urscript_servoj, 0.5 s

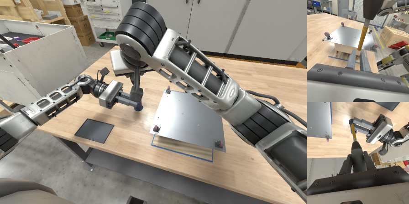R joints 68 -11 -61 98 31 -100 50, 429 170 290, 57 36 -74, -53 85 1, 34. L joints 22 51 -27 89 -50 73 -86, 428 184 153, 3 -97 -25, -100 -3 -1, 13. Torso joints 394. Base. Head 16 46. Camera 118 22 508, 67 19 -72, 27 -96 0
servoj([1.1921, -0.1952, -1.0668, 1.7063, 0.5434, -1.7475, 0.8775]) # right
rq_move(176) # right
servoj([0.3905, 0.8974, -0.4732, 1.5580, -0.8718, 1.2700, -1.4956]) # left
rq_move(224) # left
set_torso([0.394])
set_base([0.000, 0.000, 0.0000])
set_head([0.2727, 0.8012])

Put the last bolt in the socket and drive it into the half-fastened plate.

servoj([1.2467, -0.0742, -1.0248, 1.6852, 0.6421, -1.6760, 0.8043]) # right
rq_move(255) # right
servoj([0.3795, 0.9585, -0.4214, 1.4631, -0.8068, 1.3888, -1.5617]) # left
set_base([0.000, 0.000, 0.0003])
set_head([0.2755, 0.8011])
